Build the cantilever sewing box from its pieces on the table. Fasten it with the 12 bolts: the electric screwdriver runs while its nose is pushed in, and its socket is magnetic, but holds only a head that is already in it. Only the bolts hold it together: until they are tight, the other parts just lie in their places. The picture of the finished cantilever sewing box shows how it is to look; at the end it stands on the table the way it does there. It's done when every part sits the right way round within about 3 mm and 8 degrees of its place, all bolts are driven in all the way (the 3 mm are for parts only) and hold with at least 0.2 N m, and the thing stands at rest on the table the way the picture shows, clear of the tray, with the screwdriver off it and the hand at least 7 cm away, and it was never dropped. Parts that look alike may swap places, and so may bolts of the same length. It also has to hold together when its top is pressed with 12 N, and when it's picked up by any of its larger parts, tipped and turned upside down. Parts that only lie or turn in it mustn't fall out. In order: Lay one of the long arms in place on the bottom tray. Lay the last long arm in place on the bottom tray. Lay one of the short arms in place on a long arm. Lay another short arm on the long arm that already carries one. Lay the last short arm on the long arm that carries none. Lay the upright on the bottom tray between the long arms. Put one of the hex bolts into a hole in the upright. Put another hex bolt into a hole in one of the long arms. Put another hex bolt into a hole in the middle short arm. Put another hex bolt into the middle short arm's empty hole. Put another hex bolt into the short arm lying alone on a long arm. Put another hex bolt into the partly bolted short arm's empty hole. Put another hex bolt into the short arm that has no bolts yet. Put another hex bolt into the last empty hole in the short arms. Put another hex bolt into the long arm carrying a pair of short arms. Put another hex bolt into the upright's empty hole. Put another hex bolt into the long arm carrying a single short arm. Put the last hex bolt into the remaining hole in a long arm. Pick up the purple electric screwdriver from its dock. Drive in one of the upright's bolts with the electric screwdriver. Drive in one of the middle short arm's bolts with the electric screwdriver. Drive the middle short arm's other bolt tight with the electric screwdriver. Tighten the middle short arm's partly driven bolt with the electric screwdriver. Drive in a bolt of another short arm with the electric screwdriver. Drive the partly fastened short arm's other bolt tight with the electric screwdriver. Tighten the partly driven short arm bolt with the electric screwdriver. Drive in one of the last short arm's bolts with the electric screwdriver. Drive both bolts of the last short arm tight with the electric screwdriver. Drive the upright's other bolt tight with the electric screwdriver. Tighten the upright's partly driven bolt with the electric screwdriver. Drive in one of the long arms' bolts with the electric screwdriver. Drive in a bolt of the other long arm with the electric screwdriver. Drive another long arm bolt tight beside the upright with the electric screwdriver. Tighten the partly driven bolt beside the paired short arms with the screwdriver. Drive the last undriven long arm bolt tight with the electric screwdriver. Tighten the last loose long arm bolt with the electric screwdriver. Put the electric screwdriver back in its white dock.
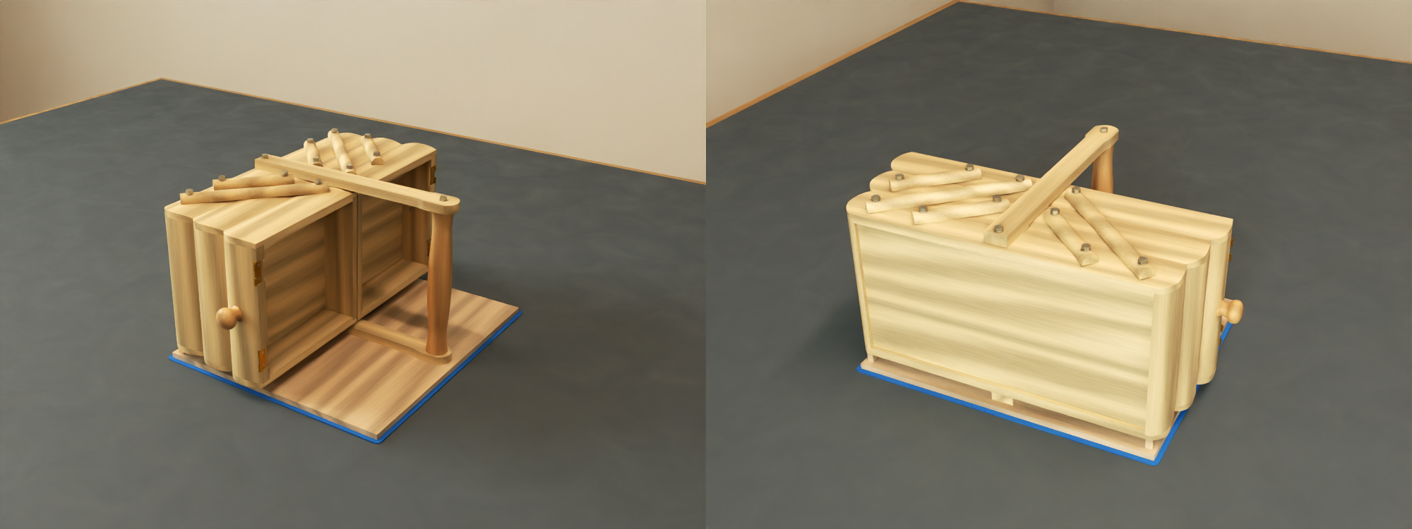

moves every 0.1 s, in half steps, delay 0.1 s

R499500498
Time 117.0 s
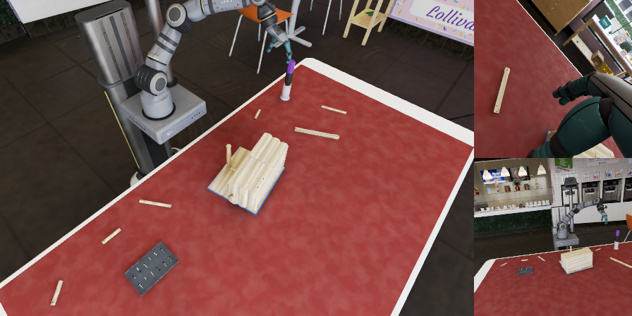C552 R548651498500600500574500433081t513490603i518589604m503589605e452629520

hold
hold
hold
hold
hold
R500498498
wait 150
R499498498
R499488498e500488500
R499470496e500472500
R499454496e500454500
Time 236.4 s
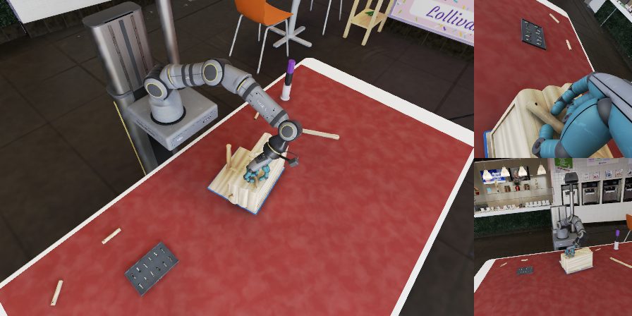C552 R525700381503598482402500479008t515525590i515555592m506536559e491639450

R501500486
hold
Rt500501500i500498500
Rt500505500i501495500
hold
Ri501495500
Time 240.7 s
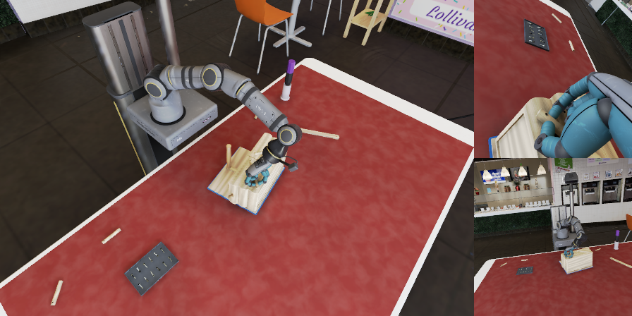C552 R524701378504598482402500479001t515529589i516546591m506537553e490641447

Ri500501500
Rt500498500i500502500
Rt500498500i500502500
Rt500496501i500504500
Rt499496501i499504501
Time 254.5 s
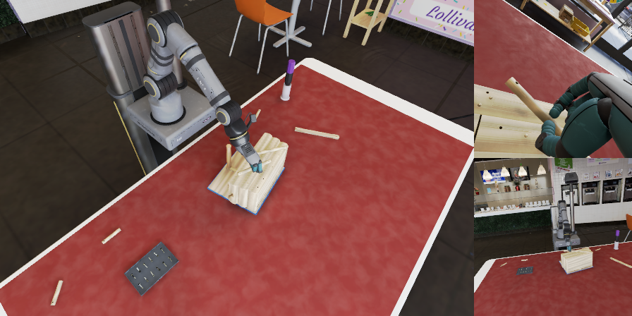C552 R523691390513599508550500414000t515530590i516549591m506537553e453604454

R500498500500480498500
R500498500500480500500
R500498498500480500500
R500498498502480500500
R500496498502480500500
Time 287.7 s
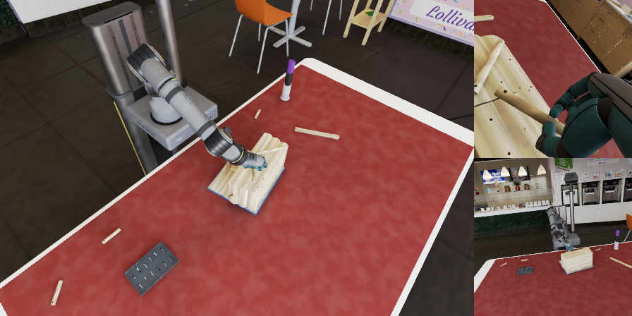C552 R522689389502597524600500493001t514530590i515549591m505537553e441616428

R503500497506464501500t501505498
R502504499504470501500
R500506498502482500500
Rt501505498i501495498
hold
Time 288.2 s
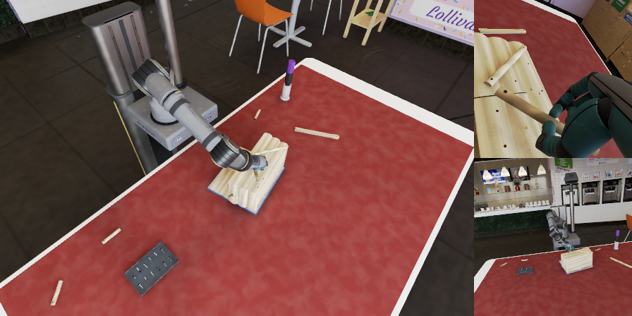C552 R523690388495596526599500516000t514530590i515549591m505537553e445624421

hold
hold
Rt500505497i501495497
hold
hold
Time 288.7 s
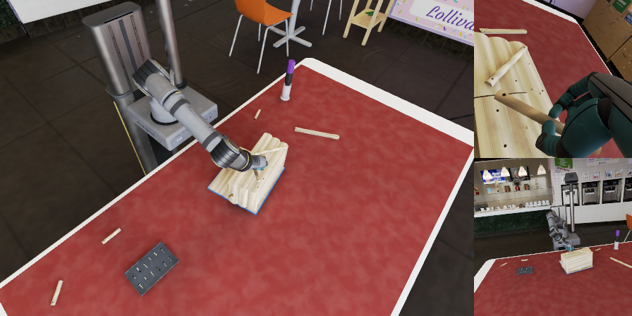C552 R523690388495596526599500516000t515530590i515549591m505537553e445624421

hold
Rt501505498
R500508498
R502522499
R503536497498500500500
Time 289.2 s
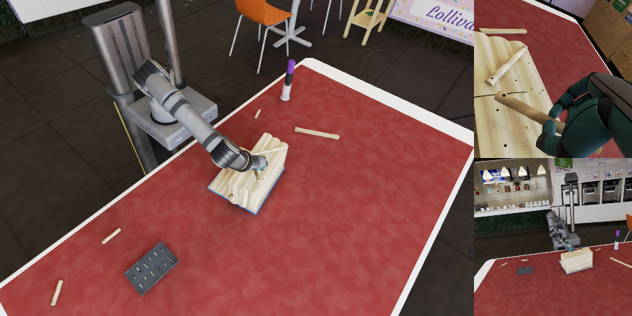C552 R523691388495596526599500516000t514531590i516548591m505537553e445624421

R502544499
R502540499
R500534500i501495498
R500520500
R500510500
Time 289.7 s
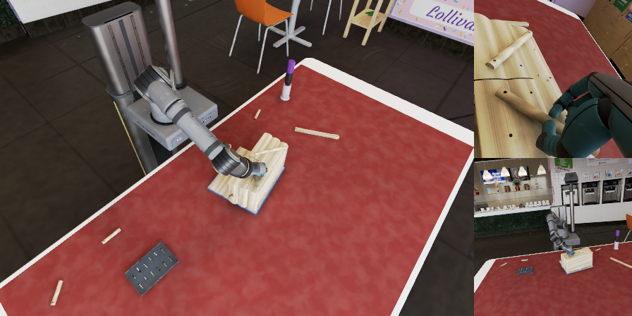C552 R523699388496597526599500516000t515531590i516548591m505537553e446628418

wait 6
R500502500
R500500500
hold
R498500501
hold
hold
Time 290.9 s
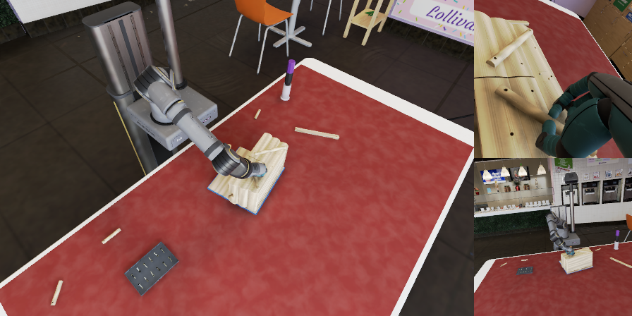C552 R523700388496597525599500516000t515531590i516548591m505537553e446628418

R498500500
R500500500
R502502500
R503502503
hold
R500500500
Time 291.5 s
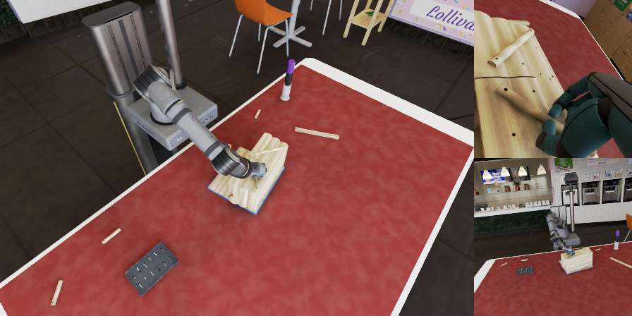C552 R523700389496597525599500516000t515531590i516548591m505537553e445628418

R498500500
R496500501
hold
R500502502
R501502502
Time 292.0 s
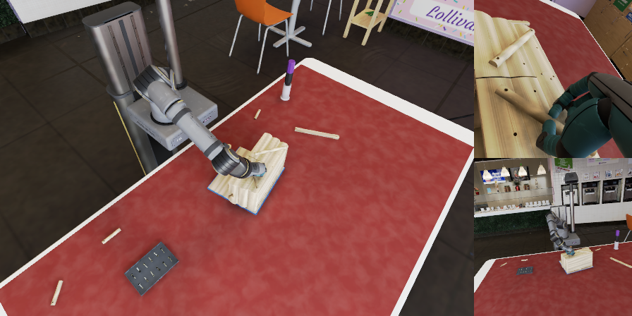C552 R523700389496597525599500516000t515531590i516548591m505537553e445627419

hold
hold
hold
hold
R500500500
hold
R500502500
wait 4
Re505496505
hold
hold
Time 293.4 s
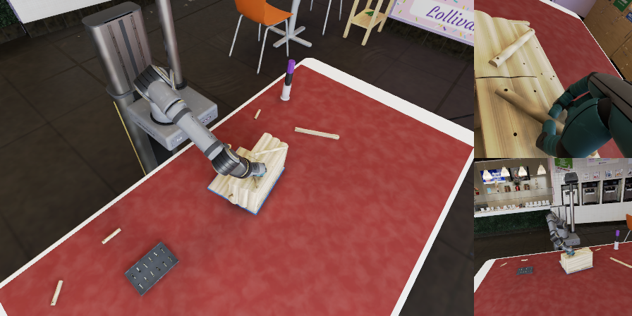C552 R523700389496597525599500516000t515531590i516548591m505537553e446627419

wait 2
Ri500496498
Rt500502499i500498499
Rt500499500i501500500
Ri500501500
Rt500498500i500502500
Rt500497500i499503500
Rt500496500i500504500
Rt500494501i499505500m500499504
Rt500494501m500500505
Rt500494501m500500506
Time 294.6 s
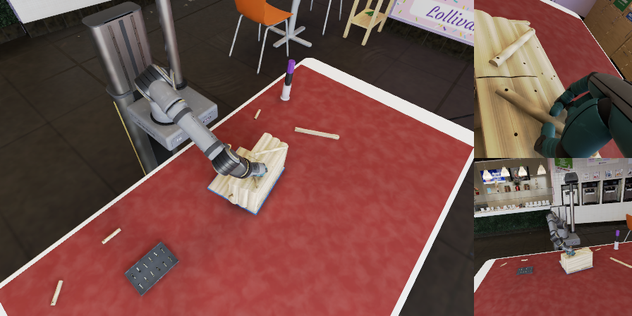C552 R523701389496597525599500516005t515527589i515553591m505537554e446627419

Rt500495501m500500505
R500498498m500500504
R500492498m500500503
R502492490498500500500t500499501
R506494477494498499500t500502500
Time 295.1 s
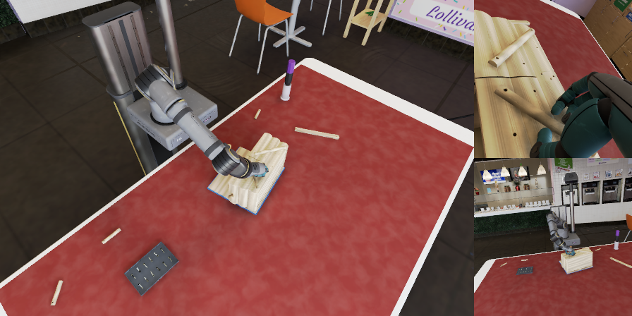C552 R523700389495597525599500516012t515521590i515555591m505537561e446627419

R508498465492496498500t500503500
R510500459490494498500
R509500461490496498500t500502500
R506500465490496498500
R504500474
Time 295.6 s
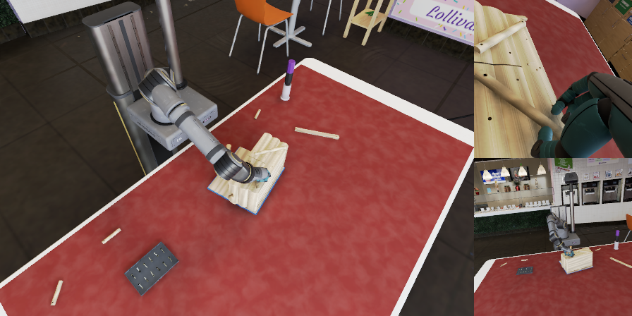C552 R525700382496598520598500519010t515523591i515555591m505537562e449631417

R501500486
hold
hold
Rt500504500i500495501
hold
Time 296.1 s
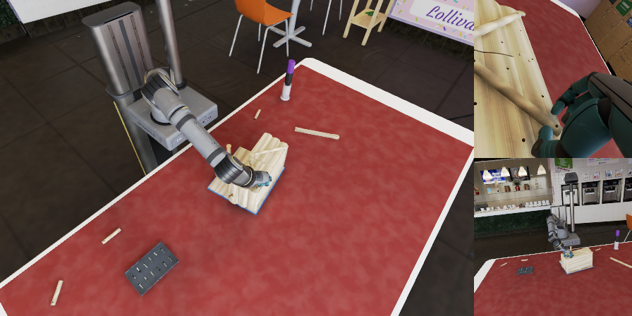C552 R525700378496598517598500520009t515524591i515555591m505537562e450633416

hold
Rt500502500i501494500
Rt500502500i501494500
Ri501494499
Rt500503500i500499499
Rt500500499i500497498
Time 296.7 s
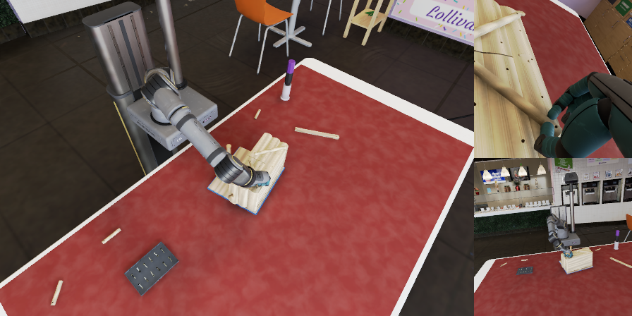C552 R525699378497598517598500520001t515528591i515548593m505537562e450633416

Rt500502498i501494497m500500499
Rt501504497i502492496m500500497
Rt501505497i502492495
Rm500500497
Rm500500497
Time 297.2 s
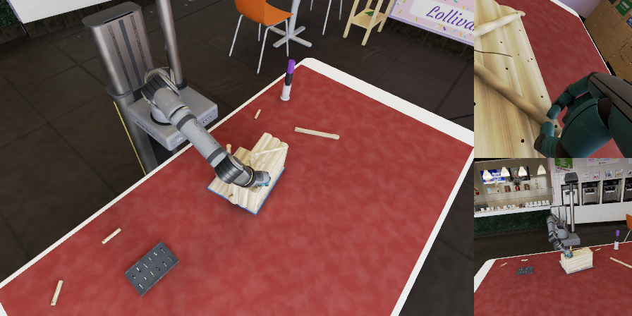C552 R526700378497598517598500520001t515528590i516547593m505537559e450633416

hold
Rm500500497
hold
Rm500500498
Rm500500498
R500500502m500500498
Ri500493496m500501498
hold
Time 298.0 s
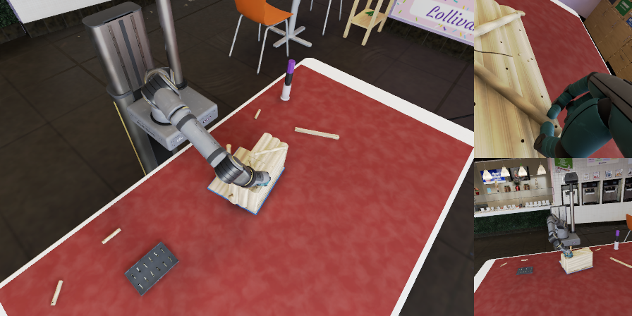C552 R526700378496598517598500520001t515528590i516547592m505537554e450633416

R501502502
Rt501506497
R502500500
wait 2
R498500500
R496500499
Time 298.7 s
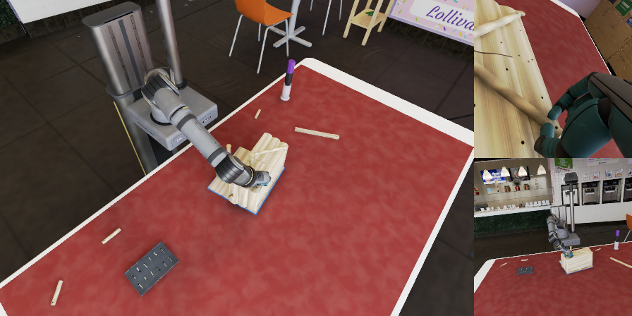C552 R526700378496598517598500520002t515527590i515547592m505538553e450633416

hold
hold
R500500500
hold
R500502500
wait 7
Rt501503499i501497499
Rt500499500i500499500
Ri500501500
Rt500498500i500502500
Rt500497500i500503500
Rt500496500i500504500
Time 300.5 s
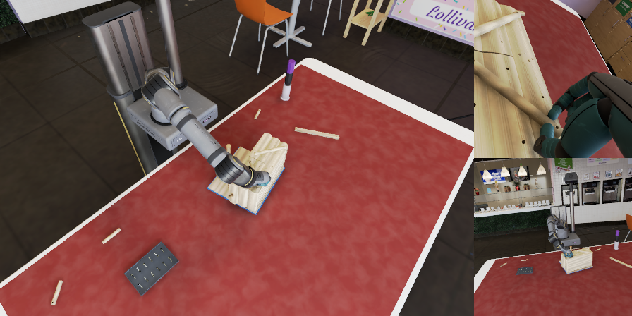C552 R526700378496598517598500520003t515527590i515548592m505538553e450633416

Ri499506499m500499503
Rt500500501m500500505
Rt500501500m500500505
Rm500500505
Rm500500504
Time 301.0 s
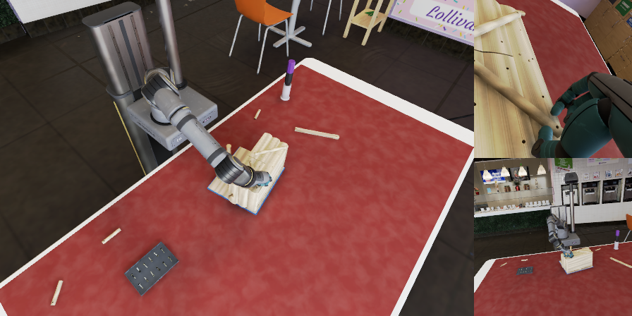C552 R526700378496598517598500520009t515524591i515554591m505537557e450633416

Rm500499504
Rm500500502
hold
Rm500500501
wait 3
R500496500
R500484500
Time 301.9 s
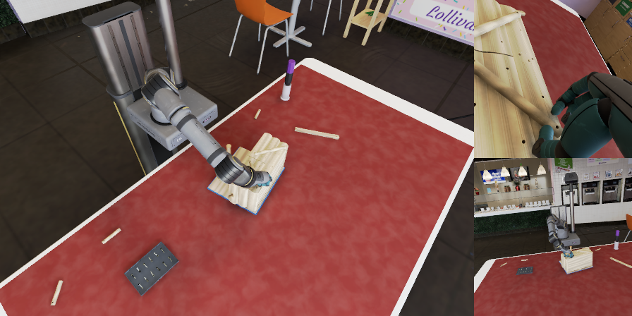C552 R526700378496598517598500520008t515524590i515555591m505536562e450633416

R500468500
R499452498
R497440493
R498436491
R498438491
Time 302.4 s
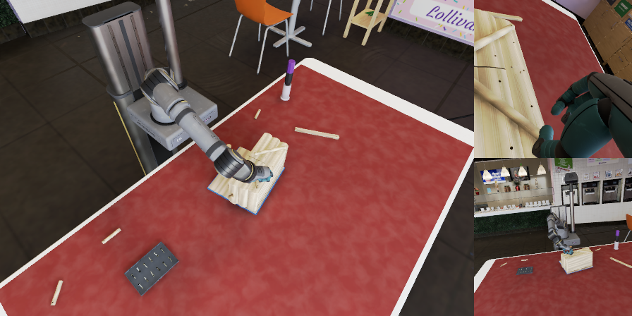C552 R525691378497598517598500520008t515524590i515555591m505536562e450630418

R498450491
R499462494
R501478496
hold
hold
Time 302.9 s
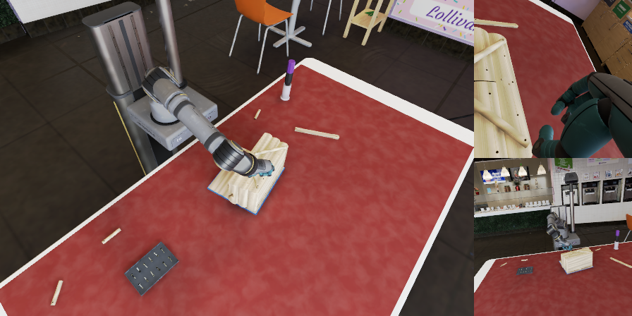C552 R525682376496598517598500520008t515524590i515555591m505536562e451629419

hold
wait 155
B499502500
B496506500
B492513500
B487520500
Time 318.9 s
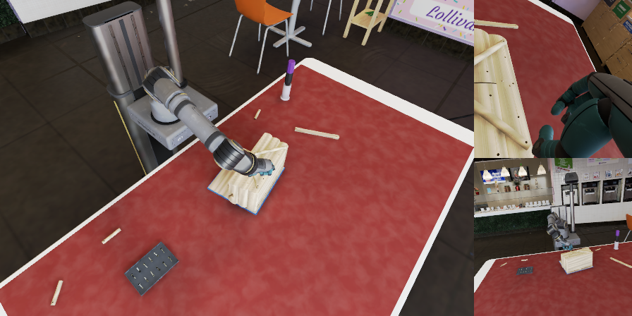C552 R526682378496598517598500520008t515524590i515555591m505536562e451629420

B483527500
B479533499
B475539499
B472544500
B469549500
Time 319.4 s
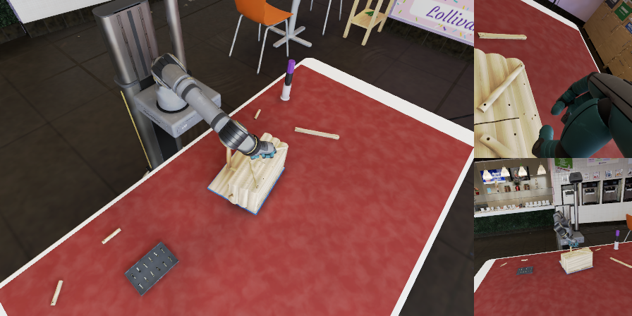C552 R529682397497598517598500520008t515524590i515555591m505536562e454629437

B466554499
B463557499
B462560499
B461561499
B460562499
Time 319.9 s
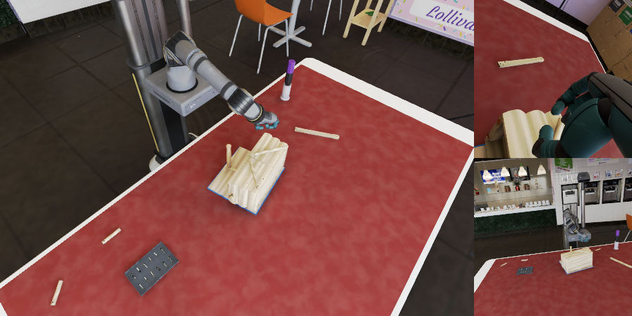C552 R534682431497598517598500520008t515524590i515555591m505536562e459629470

B460562500
B460562500
B461561499
B463559499
B465555499
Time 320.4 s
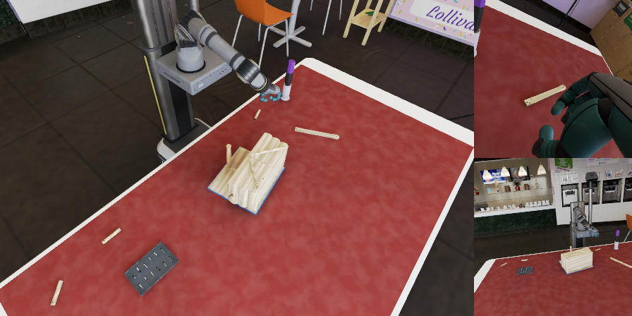C552 R541682468497598517598500519008t515524590i515555591m505536562e466629508

B467551500
B470547500
B474542500
B477537499
B481531499
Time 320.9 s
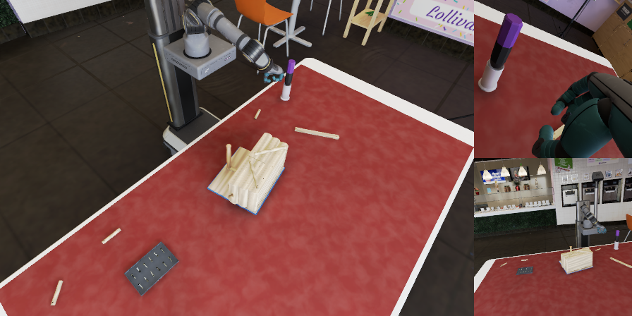C552 R546682497497598517598500519008t515524590i515555591m505536562e471629538

B485524500
B489516500
R499500496 B493509500
hold
hold
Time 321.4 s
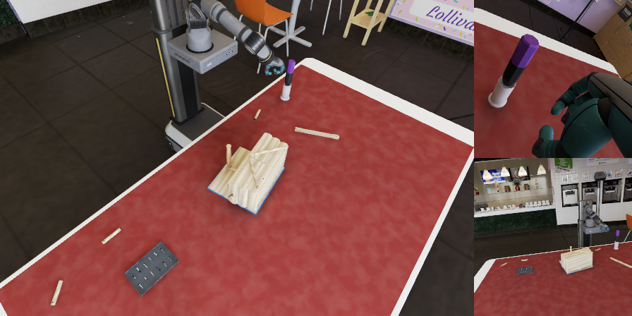C552 R547682509497598517598500519008t515524590i515555591m505536562e473629551

hold
hold
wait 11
Rt500499500i500501500
R491496496500508500500
R482496490500518500500
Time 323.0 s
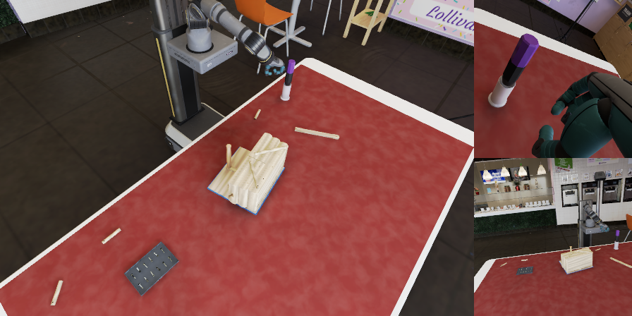C552 R547682508497598517598500519009t515524590i515555591m505537562e473629551

R468518478498530500500
R458550469498538500500
R452584462500542500500
R452604462500542500500
R453616462500540502500
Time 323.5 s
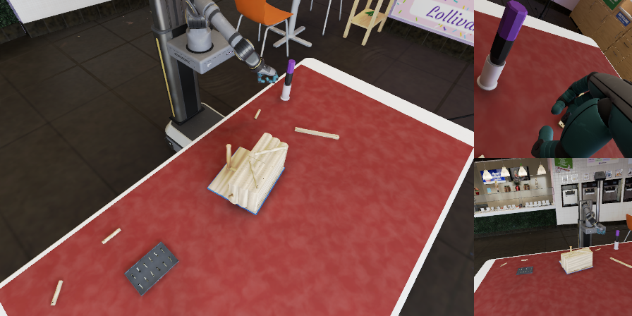C552 R540691502501598517600500494010t515524590i515556591m505537562e467625553

R457616465498538501500
R464608471498534501500
R470596479498528500500
R480576487498520500500
R489556495498512500500
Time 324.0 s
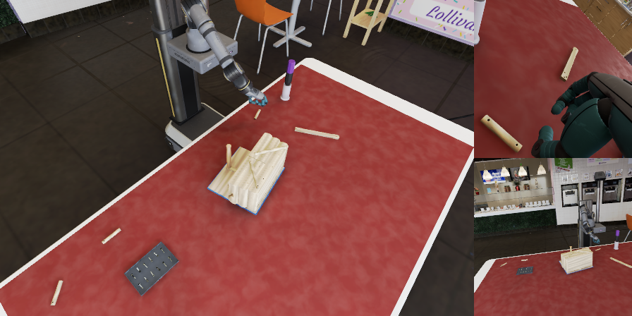C552 R531716496505599516595500467010t515524590i515556591m505537562e463630548

R496532499
hold
R500502500500502500500
hold
hold
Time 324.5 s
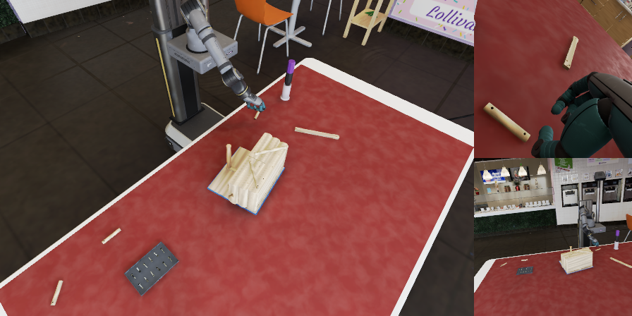C552 R530722495506599515593500464010t515524590i515556591m505537562e462633547

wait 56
R500502502
R504514509
R509528521
R515546532
R518556537500502502500
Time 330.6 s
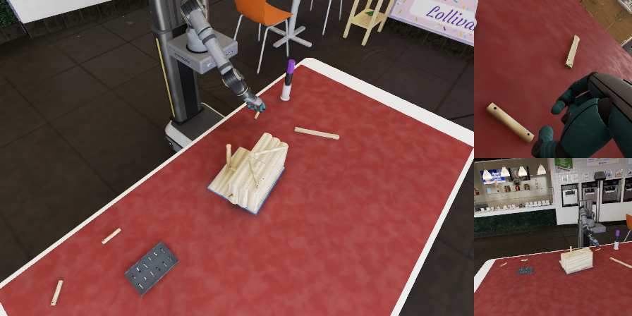C552 R531724497506599515593500463010t515524590i515556591m505537562e462634546

R513556530
R510548519
R504530507
hold
R500502500
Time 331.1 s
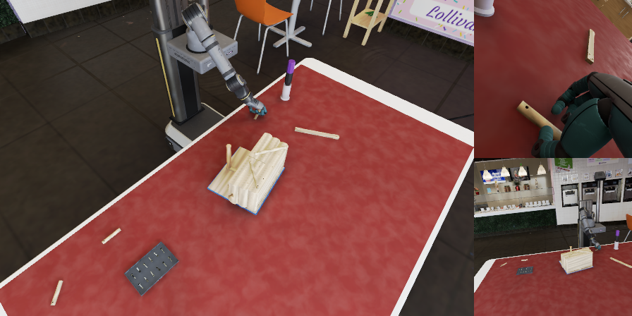C552 R534735503505599515593501462010t515524590i515556591m505537562e463638544

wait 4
R500500500
R500502500
hold
R500502500
R500502500
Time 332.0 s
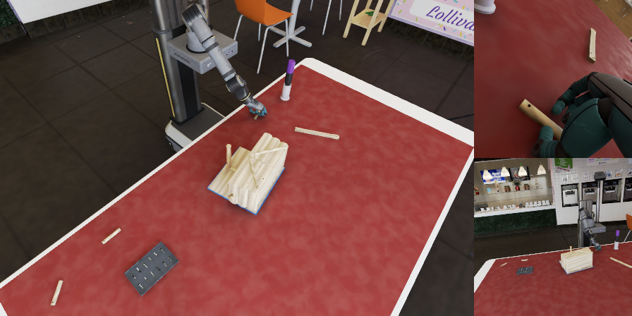C552 R534736503505599515593501462010t515524590i515556591m505537562e463639544

hold
hold
R500502500t500502500i500498500
Rt500501500
Rt500503499i500497499m500500498
Rt500503499i500497499m500500497
